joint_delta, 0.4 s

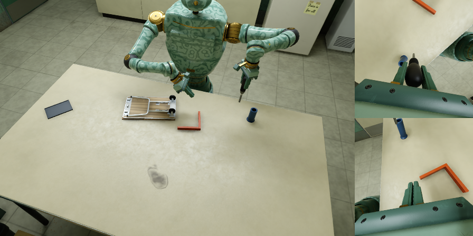R joints 76 20 -68 105 -126 78 -35, 469 83 881, 0 67 -74, 100 -1 0, 2. L joints 148 69 -119 113 149 -118 20, 446 354 1014, 1 -2 -100, -87 -49 1, 34. Torso joints 218. Base. Camera 1461 286 1854, -62 -18 -76, -28 96 1

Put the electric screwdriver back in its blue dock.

R500500500500500500500504 L520569480424493426536490 B500500500
